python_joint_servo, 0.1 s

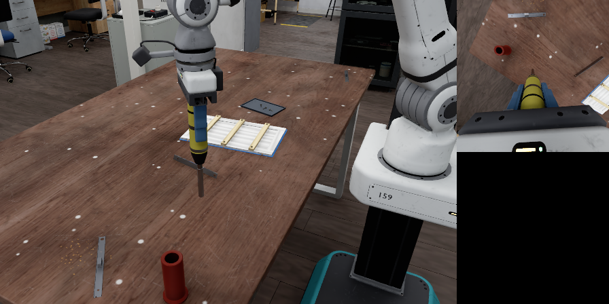R joints 46 22 94 -1 65 2, 430 -380 280, -1 0 -100, -73 -68 1, 34. Torso joints 463. Base. Camera 968 -45 603, -77 -39 -51, -45 89 0
arm.servo_j([0.796, 0.376, 1.644, -0.012, 1.132, 0.030])
arm.gripper.move(0.034)
torso.move(0.463)
base.move(0.000, 0.000, 0.000)

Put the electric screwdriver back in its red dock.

arm.servo_j([0.721, 0.457, 1.525, -0.004, 1.163, 0.023])
arm.gripper.move(0.001)
